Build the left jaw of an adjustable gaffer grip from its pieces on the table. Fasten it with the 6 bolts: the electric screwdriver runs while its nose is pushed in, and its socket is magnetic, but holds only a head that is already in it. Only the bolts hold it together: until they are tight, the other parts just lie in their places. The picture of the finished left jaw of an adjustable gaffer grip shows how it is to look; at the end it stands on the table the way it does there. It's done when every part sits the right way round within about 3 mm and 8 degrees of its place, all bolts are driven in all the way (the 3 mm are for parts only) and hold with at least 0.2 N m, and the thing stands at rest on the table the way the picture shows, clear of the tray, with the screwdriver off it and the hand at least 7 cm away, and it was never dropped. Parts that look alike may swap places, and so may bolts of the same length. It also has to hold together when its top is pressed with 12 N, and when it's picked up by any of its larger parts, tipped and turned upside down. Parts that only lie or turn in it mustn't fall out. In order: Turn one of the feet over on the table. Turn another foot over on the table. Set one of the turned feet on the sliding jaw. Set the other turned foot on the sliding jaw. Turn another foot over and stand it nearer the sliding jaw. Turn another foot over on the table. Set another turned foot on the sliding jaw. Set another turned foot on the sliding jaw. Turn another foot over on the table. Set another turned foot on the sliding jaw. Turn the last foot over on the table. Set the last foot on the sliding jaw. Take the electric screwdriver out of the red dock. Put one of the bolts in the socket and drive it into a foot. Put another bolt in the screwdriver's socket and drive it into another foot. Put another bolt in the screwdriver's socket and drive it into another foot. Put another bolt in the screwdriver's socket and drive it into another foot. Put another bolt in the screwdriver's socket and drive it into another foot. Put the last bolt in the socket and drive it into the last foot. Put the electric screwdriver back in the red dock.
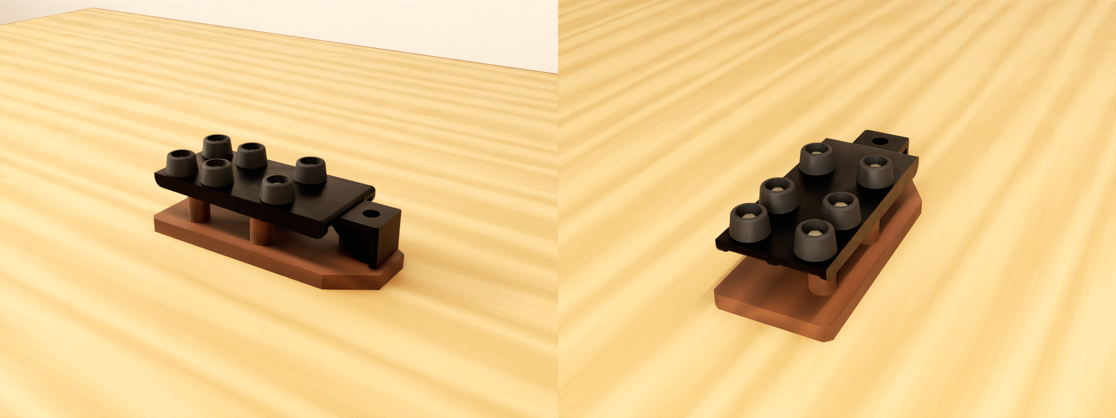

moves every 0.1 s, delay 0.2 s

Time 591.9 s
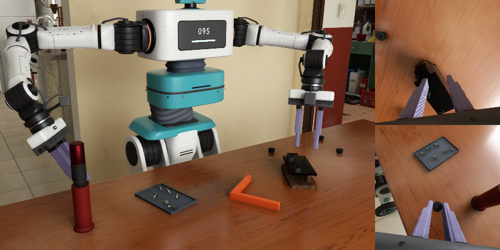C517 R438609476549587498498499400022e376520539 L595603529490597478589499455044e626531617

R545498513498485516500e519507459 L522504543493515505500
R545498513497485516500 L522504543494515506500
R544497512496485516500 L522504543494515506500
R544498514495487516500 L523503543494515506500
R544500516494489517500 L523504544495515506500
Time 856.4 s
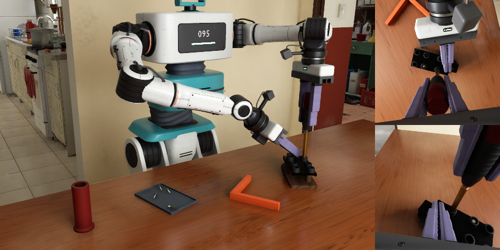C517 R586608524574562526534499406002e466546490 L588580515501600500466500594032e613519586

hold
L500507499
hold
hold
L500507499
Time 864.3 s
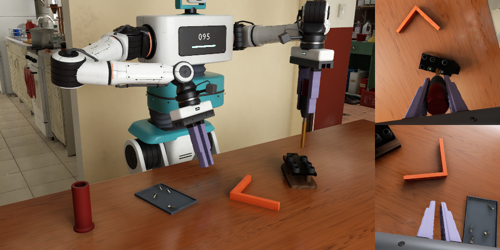C517 R508607493521595477423502436012e420536492 L584569510500600500466500594032e607517580

R451506480513529506500
R455507481512527504500
R461510484511524503500
R472512489508517502500
R486515494503508501500
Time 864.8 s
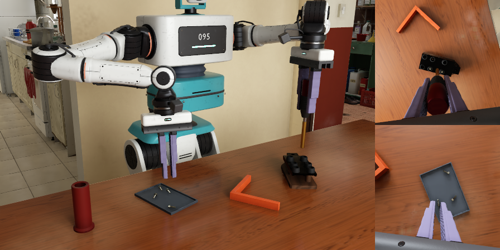C517 R483611483502600495401502485012e407533499 L584569510500600500466500594032e607517580

R495512498
R499506500500500501500
R501501500500500500500
hold
hold
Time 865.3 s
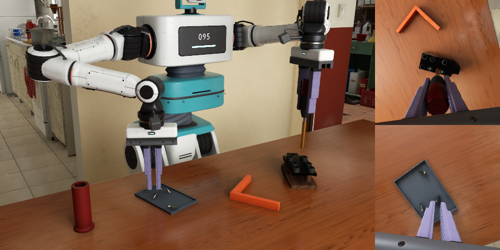C517 R477616481500600500400500496012e405534500 L584569510500600500466500594032e607517580

hold
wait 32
R499494500500499500500e500495499
R499486500500496500500
R500484500500486500500
R500490499500474500500
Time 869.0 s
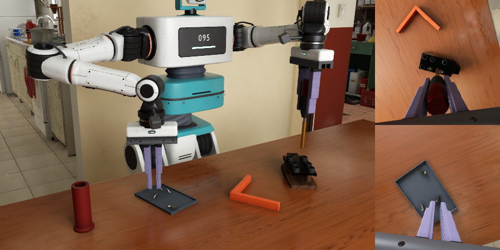C517 R477613481501600500400501494012e405532500 L584570510500600500466500594032e607518580

R499496498500467501500
R499499497500465501500
R500500497500464500500
R500500498500464500500
R500500498500464500500
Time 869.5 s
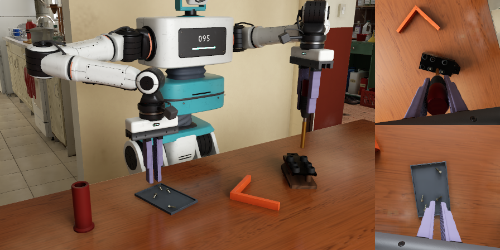C517 R477610479500600500421500439012e405532500 L584569510500600500466500594032e607518580

R500500498500464500500
R500500498500465500500e501496500
R499500497500465500500
R499501497500464500500
R500501498500464500500
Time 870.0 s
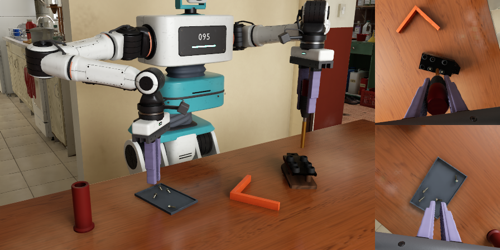C517 R477610478500600500477500403012e405531500 L584569510500600500466500594032e607516580

R500499498500465500500
R500499498500465500500
R500500498500464500500
R500500498500464500500
R500500497500464500500
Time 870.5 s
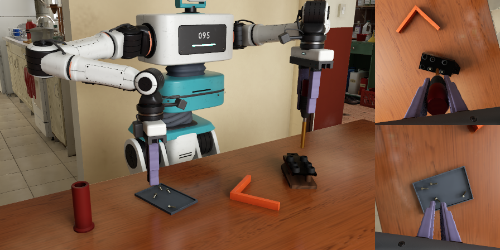C517 R477610477501600500544500410012e405531500 L584569510500600500466500594032e608517580

R500500497500464500500
R500502498500465500500
R500504498500466500500
R499509498500474500500
R499514499500486500500e502500498
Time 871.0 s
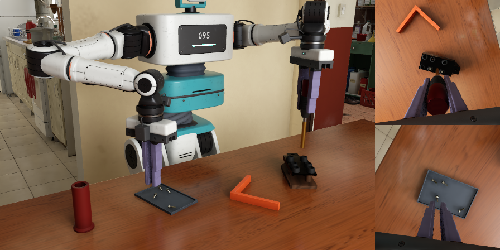C517 R477611476501600500590499457012e406532499 L584569510500600500466500594032e607517580

R499512500
hold
R500501501500500500500
hold
R500500500
